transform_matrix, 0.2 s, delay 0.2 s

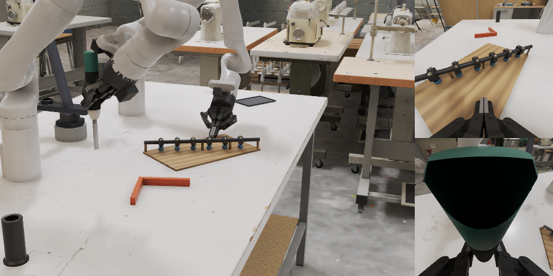R 318 -393 1009, -72 25 -64, 33 94 0, 30. L 436 137 789, 1 -82 -57, -100 -1 -1, 0. Camera 946 -1486 1326, -30 90 -31, 95 32 1
right matrix: -0.605 0.329 -0.725 0.318 0.211 0.944 0.252 -0.393 0.767 0.000 -0.641 1.009; gripper: 0.030
left matrix: 0.001 -1.000 0.014 0.436 -0.575 -0.012 -0.818 0.137 0.818 -0.007 -0.575 0.789; gripper: 0.000

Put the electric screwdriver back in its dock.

right matrix: -0.634 0.070 -0.770 0.315 0.047 0.998 0.052 -0.485 0.772 -0.003 -0.636 1.012; gripper: 0.000
left matrix: 0.009 -1.000 0.012 0.434 -0.590 -0.015 -0.807 0.138 0.807 0.000 -0.590 0.778
